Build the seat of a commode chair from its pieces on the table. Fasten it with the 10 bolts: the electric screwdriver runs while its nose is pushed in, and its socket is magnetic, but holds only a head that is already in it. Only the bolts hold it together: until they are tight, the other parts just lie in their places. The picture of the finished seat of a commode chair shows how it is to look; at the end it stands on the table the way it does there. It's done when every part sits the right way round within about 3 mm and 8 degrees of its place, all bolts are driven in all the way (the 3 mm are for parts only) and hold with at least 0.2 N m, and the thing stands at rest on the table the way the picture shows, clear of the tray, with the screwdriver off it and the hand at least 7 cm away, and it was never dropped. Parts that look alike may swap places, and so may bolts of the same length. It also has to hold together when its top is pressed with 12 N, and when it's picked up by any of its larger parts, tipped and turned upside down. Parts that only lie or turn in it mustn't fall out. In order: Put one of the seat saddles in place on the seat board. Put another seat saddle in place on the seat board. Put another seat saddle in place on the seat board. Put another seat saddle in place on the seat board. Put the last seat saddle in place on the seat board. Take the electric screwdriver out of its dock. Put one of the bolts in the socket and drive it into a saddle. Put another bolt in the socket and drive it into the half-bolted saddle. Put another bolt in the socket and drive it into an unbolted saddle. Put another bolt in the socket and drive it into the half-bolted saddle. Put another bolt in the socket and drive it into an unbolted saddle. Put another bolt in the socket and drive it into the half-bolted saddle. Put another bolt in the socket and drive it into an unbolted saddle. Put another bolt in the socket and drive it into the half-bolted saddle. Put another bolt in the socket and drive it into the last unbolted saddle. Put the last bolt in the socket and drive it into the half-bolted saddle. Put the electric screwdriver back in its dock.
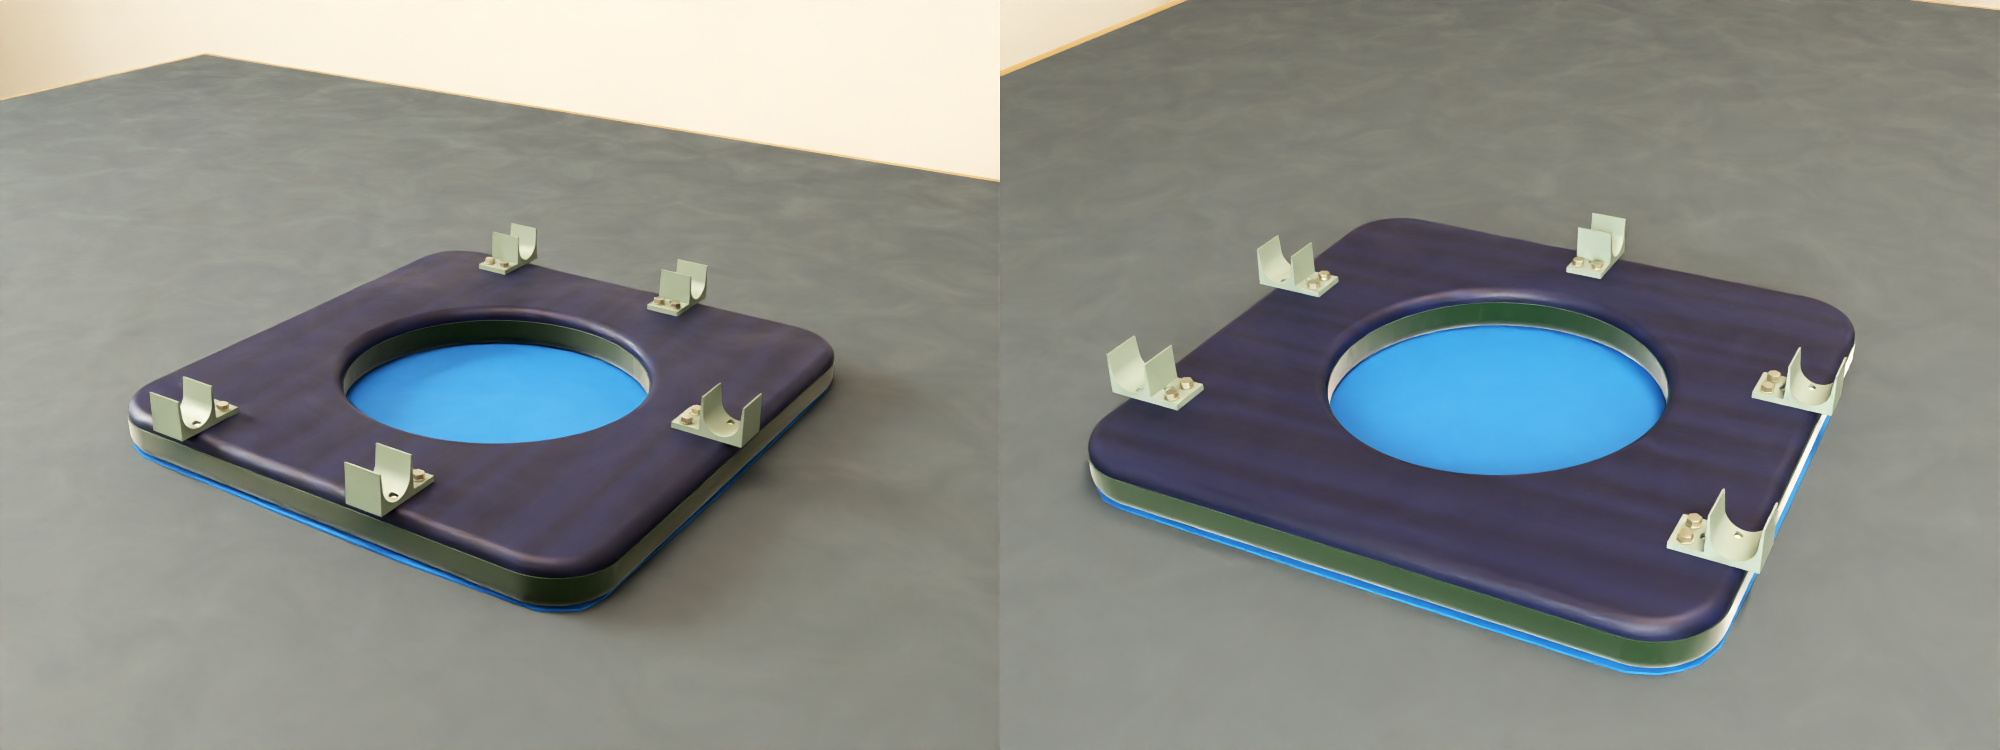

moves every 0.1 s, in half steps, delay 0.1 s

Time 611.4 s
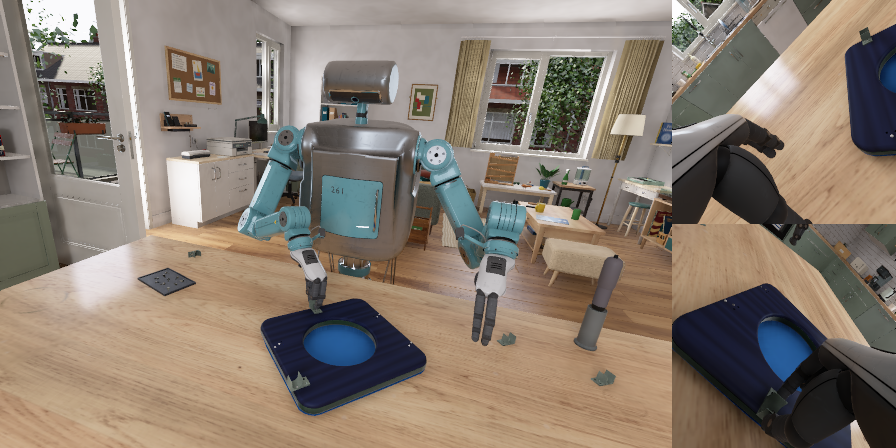C518 R493612437501600499549499413008t515530624i515563625m507545563e438587512 L580592396500600500539500592096t515512623i521394624m504394625e610583474

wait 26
Lm500502500
Li498500500m500519499
Li496500500m500544485
Li495500500m501554462
Lm502540457
Li498500500m502517470
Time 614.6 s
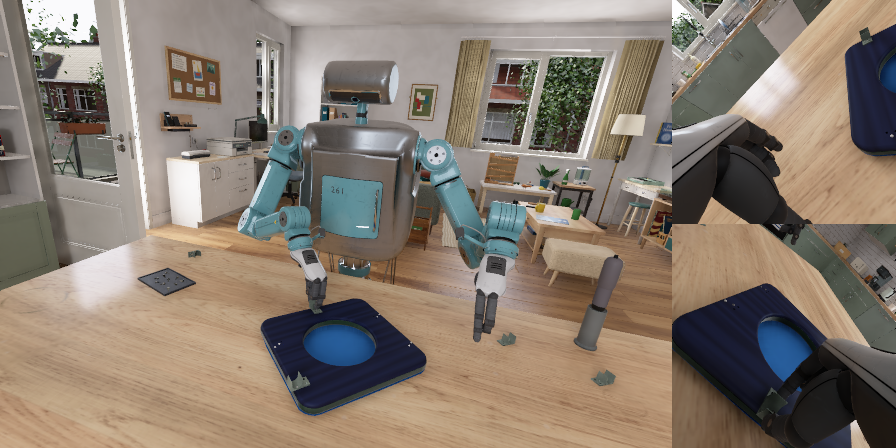C518 R493612437501600499549499413008t515530624i515563625m507545563e438587512 L580592396500600500539500592076t515512623i517395624m505448599e610583474

hold
Lm500501494
Lm500500495
hold
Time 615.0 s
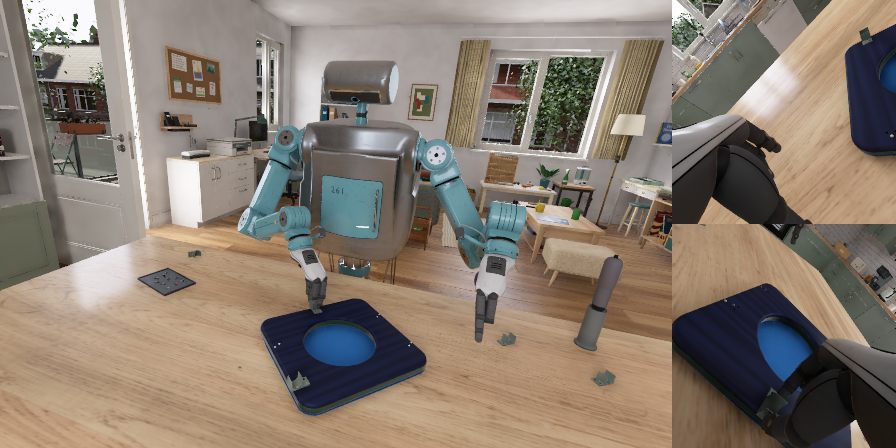C518 R493612437501600499549499413008t515530624i515563625m507545563e438587512 L580592396500600500539500592072t515512623i516395624m506457577e610583474

hold
hold
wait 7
Rt500504499i500497499 L506502504500504500500t500495501i500505501
Rt501500500i500499500 L514506511500510500500t500489502i500511502
